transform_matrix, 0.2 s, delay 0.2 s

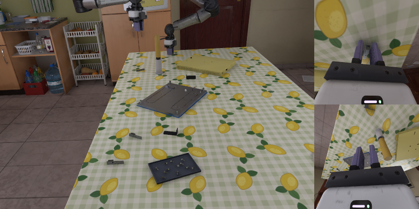R 480 -272 280, 0 0 -100, -32 95 0, 18. L 229 72 15, 0 1 -100, -57 82 1, 21. Base. Camera 1876 -852 571, -80 38 -47, 46 89 -6
right matrix: -0.948 -0.317 0.000 0.480 -0.317 0.948 0.004 -0.272 -0.002 0.004 -1.000 0.280; gripper: 0.018
left matrix: -0.824 -0.567 -0.001 0.229 -0.567 0.824 0.009 0.072 -0.004 0.008 -1.000 0.015; gripper: 0.021
base: 0.000 0.000 0.000

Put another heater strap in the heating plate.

right matrix: -0.948 -0.317 0.001 0.480 -0.317 0.948 0.005 -0.272 -0.003 0.004 -1.000 0.280
left matrix: -0.823 -0.568 -0.001 0.229 -0.568 0.823 0.008 0.073 -0.004 0.008 -1.000 0.015; gripper: 0.000
